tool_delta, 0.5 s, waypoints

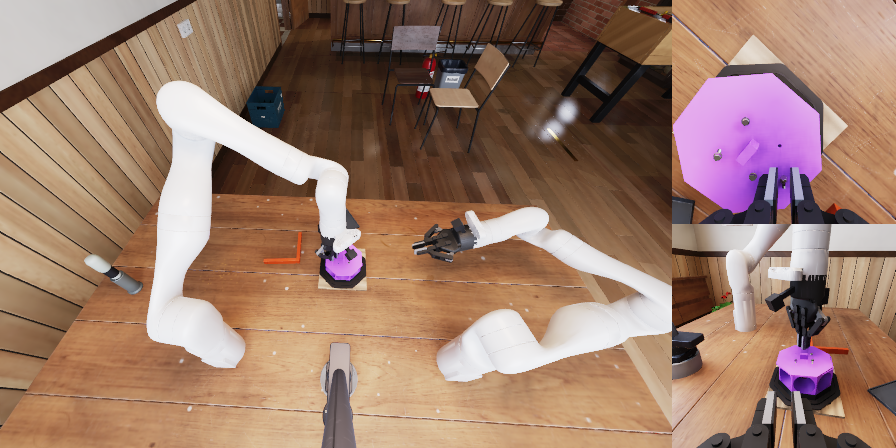R 262 641 411, -96 26 -12, -12 -1 99, 12. L -10 706 427, 0 100 0, -76 0 -65, 10. Camera 819, 0 79 62, 100 0 0

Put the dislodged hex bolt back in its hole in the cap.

R500500500500500500500 L500500510500500500501
